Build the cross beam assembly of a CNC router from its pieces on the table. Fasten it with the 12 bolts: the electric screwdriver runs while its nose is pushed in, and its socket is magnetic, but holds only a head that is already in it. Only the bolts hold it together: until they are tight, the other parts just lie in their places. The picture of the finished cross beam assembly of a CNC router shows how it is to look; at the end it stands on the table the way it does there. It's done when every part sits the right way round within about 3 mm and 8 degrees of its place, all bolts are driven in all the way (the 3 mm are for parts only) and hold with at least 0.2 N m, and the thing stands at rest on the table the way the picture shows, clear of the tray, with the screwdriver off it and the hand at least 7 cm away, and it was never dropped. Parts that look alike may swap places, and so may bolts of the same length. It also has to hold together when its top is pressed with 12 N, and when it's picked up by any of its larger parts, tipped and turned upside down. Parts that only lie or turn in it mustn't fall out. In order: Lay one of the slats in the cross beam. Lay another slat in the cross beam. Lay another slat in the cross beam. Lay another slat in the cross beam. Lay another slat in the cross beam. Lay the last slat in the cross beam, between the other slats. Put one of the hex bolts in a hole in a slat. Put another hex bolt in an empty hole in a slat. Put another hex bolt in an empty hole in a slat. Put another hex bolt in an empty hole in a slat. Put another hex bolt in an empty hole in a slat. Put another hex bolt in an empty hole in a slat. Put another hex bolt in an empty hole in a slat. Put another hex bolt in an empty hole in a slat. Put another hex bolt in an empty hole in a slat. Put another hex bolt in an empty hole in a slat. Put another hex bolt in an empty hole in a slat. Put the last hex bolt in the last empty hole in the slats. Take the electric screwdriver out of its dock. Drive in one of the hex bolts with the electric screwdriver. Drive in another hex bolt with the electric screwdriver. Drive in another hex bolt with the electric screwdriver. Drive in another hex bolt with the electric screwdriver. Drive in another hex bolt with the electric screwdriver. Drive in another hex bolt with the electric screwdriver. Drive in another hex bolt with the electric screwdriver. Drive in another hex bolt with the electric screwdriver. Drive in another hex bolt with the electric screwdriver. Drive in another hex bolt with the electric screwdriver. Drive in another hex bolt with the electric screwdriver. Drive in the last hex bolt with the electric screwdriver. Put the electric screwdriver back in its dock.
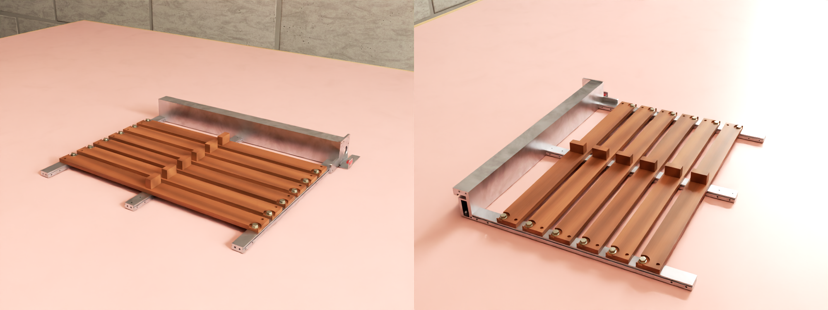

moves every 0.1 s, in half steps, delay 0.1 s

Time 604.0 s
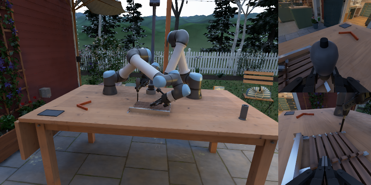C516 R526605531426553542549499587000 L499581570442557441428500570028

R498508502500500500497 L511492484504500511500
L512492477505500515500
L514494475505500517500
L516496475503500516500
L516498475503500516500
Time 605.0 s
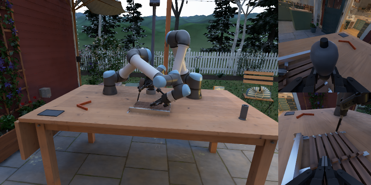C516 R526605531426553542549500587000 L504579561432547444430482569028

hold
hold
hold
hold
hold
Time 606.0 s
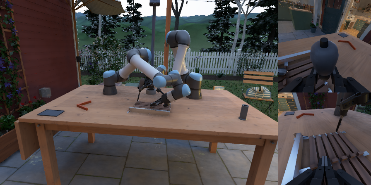C516 R526605531426553542549500587000 L505579561432547444430482569028

hold
hold
L498502500
L496504501
L496506501
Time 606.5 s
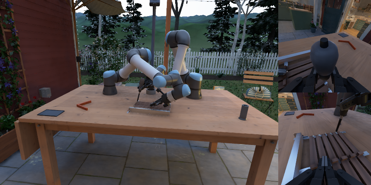C516 R526605531426553542549500587000 L504580561432547444430482569028

L496508501
L498508500
L498506502
L500504502
hold
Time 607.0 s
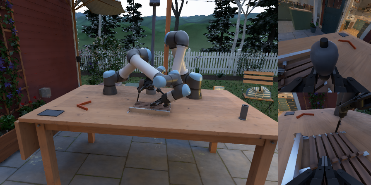C516 R526605531426553542549500587000 L504582561432547444430482569028

L500502500
L500502502500500498500
L496500503499500494500
L491500504498500490500
L487502505498500488500
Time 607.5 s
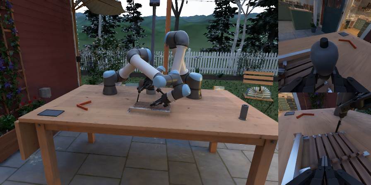C516 R526605531426553542549500587000 L503582561434549443430485569028

L486502503498500488500
L486502503498500488500
L487500505497500486500
L487500505497500486500
R500508502 L487502505498500488500
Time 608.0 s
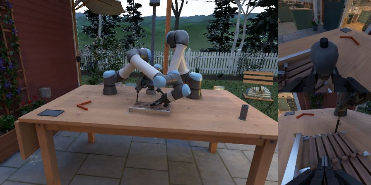C516 R526605531426553542549500587000 L499582562439554442428494569028

L489502504496500491500
L492502501499500492500
L494502501
hold
hold
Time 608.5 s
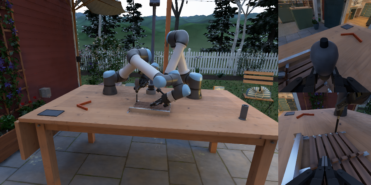C516 R526605531426553542549500587000 L497582563443557440428501569028

hold
hold
hold
hold
hold
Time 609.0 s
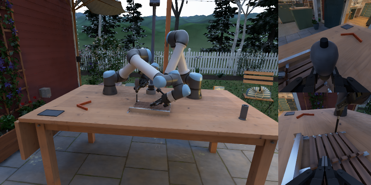C516 R526605531426553542549500587000 L497582563443557440428501569028

hold
L500504500
L500506500
hold
L500506498
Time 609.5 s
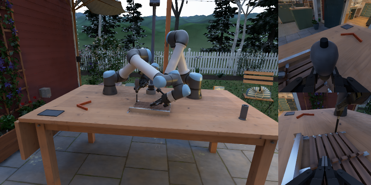C516 R526605531426553542549500587000 L497582563443557440428501569028

hold
L500506500
L500506500
hold
hold
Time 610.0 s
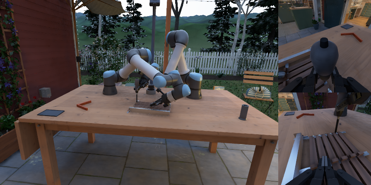C516 R526605531426553542549500587000 L497582563443557440428500569028

L500508500
hold
hold
hold
hold
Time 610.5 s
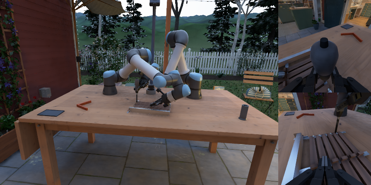C516 R526605531426553542549500587000 L497583563443557440428500569028

L500508500
hold
hold
hold
L500508498
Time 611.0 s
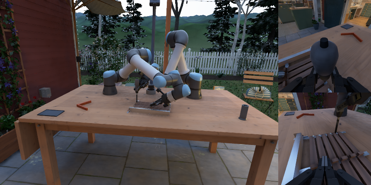C516 R526605531426553542549500587000 L497583563443556440428500569028

hold
hold
hold
hold
L500508500
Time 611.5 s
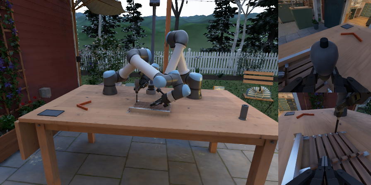C516 R526605531426553542549500587000 L497583563443557441428500569028

hold
hold
hold
hold
hold
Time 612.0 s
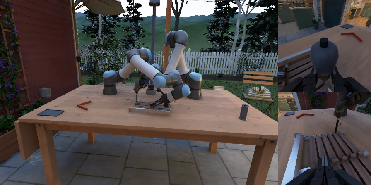C516 R526605531426553542549500587000 L497583563443557440428500569028

hold
L500508500
hold
hold
hold
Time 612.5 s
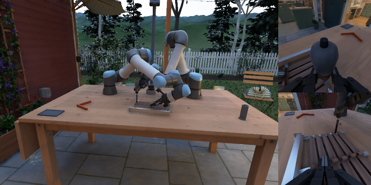C516 R526605531426553542549500587000 L497584563443556440428500569028

hold
hold
hold
L500506500500502500500
hold
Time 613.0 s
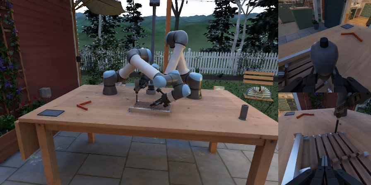C516 R526605531426553542549500587000 L497584563443556440428501569028

hold
hold
L500508498
hold
L500506498
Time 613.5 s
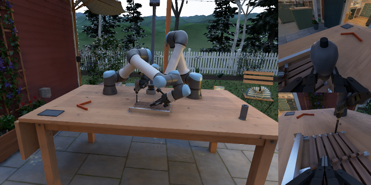C516 R526605531426553542549500587000 L497584563443556441428501570028

hold
hold
L500506500
hold
hold
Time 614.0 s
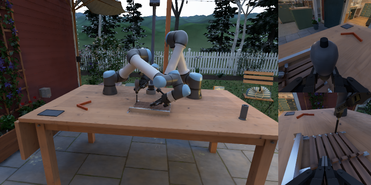C516 R526605531426553542549500587000 L497584563443556440428501570028

hold
hold
hold
L500500498
L500494500
